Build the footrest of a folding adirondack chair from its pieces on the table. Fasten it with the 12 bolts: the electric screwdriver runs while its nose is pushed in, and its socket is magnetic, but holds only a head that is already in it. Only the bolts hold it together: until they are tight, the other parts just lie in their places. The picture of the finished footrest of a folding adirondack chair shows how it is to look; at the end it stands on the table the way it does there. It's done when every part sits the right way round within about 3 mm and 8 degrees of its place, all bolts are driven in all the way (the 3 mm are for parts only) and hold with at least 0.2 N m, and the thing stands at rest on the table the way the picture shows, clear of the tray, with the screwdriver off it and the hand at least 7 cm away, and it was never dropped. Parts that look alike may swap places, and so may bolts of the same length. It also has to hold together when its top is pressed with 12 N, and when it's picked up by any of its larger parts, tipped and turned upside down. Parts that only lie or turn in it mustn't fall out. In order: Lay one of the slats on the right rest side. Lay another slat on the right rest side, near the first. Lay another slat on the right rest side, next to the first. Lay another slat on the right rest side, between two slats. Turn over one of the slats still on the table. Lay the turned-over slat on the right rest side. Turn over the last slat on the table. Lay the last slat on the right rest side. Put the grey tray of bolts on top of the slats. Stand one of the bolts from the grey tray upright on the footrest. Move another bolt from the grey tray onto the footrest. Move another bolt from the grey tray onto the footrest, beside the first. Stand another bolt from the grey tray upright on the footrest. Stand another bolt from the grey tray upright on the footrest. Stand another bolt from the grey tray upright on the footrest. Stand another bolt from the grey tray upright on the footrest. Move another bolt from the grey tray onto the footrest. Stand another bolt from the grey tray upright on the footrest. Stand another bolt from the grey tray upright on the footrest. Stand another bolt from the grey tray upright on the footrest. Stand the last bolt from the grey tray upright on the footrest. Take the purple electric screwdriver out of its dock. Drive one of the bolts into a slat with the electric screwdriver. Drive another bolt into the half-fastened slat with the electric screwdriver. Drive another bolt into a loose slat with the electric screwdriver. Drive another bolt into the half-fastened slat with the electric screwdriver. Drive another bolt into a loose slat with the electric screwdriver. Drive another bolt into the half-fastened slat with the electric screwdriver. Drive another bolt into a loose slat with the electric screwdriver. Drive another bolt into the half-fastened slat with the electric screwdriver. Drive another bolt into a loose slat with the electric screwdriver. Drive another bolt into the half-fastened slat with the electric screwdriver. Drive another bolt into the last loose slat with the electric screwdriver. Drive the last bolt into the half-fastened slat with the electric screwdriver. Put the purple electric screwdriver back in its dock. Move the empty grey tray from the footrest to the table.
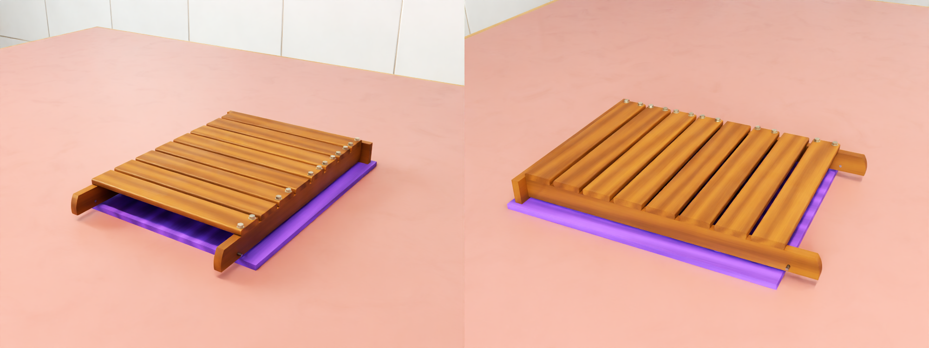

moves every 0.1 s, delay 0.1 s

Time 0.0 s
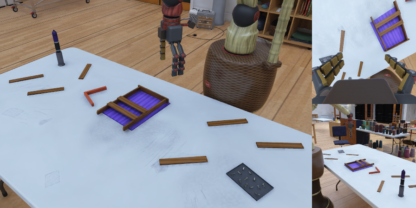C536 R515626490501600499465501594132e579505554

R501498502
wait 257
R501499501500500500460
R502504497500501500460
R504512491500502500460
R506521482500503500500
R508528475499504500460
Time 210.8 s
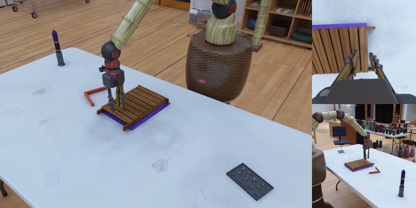C536 R454687509500600501434501425035e519550559

R534494479500502500540
R542497474500502500540
R544497470500502500540
R547499469500502500540
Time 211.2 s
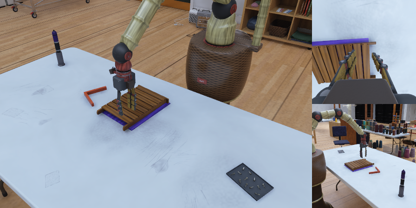C536 R467686499499600501432500427060e525547555

R548500469500502500540
R547499470500503500537
R545499470
R545498471499502499500
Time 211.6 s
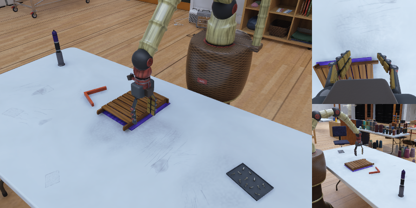C536 R490686484498600502429500430100e539545545

R545498471499502499500
R545497471499502499500
R544497470499502499500
R544497470500502499500
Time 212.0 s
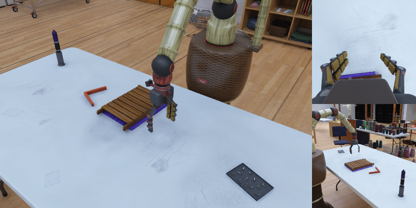C536 R510686470499600501427500432110e549545538

R545498470500502499500
R546499470499502500500
R546498471499502500500
R545497471499502499500
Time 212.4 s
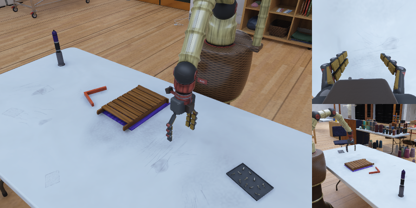C536 R530686456499600501424500435110e560547531

R543496471499502499500
R543497470499502499500
R545498470500502499500
R546499471500502500500
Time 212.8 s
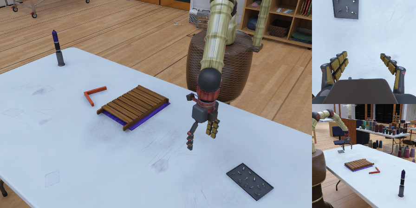C536 R549686443500600502422501437110e570552524

R546500472499502500500
R545499471499502499500
R545498471499503499500
R545499469
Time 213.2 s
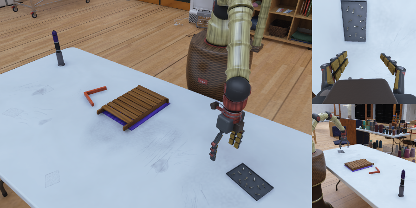C536 R567686431499600502420501440110e578557519

R545502469499502500500
R540506473499502500500
R533509479
R520512488499501499500
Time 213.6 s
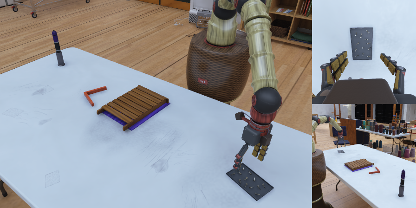C536 R587689417499600502418500442110e590570511

R507514496
R500510501
R499503502
R500498502
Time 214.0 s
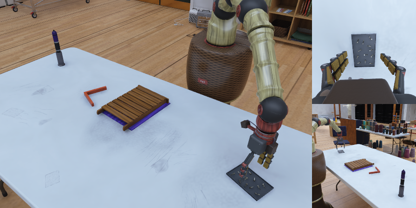C536 R589694415500600501418500443110e591575509

hold
hold
hold
hold
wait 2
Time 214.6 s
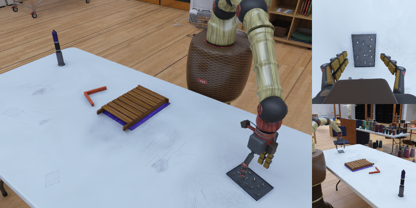C536 R589694415500600501418500443110e591575509

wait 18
R500501502
R499509503500501500500
R498516503
R498518503500501500500
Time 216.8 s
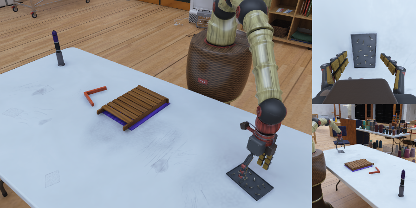C536 R589697416500600501417501444110e591576509

R499515503
R499511503499501500500
R499506501
R500504502
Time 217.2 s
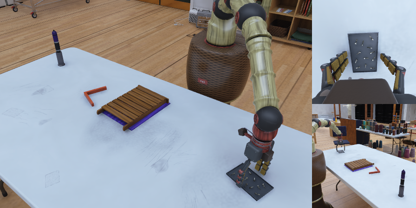C536 R588704416500600501417500445110e590582508

R500502501
hold
hold
R500497502500500500460
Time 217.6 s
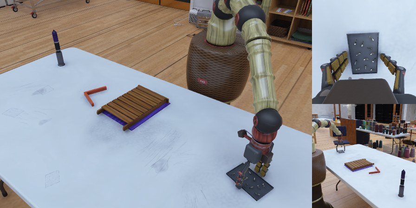C536 R588706416500600501417500445110e590583508

R500498502500500500460
R500498502500500500460
hold
R499497502500500500460
R500498502500500500490
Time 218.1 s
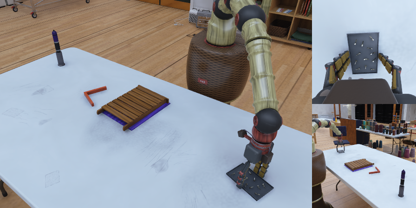C536 R588706416500600501417500445096e591583508

R500498502500500500490
R500498502500500500490
hold
hold
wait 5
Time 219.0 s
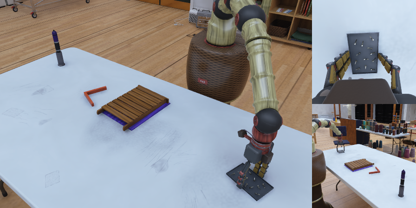C536 R589706416500600501417500445096e591583508

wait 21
R499496502
R499492502
R499485502
R500476500
R499467501
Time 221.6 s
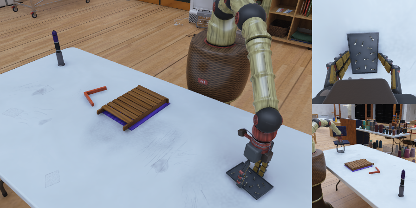C536 R588704416500600501417500445096e590581508

R496465507499502500500
R489468514499504500500
R481474524500507500500
R474482534501509499500
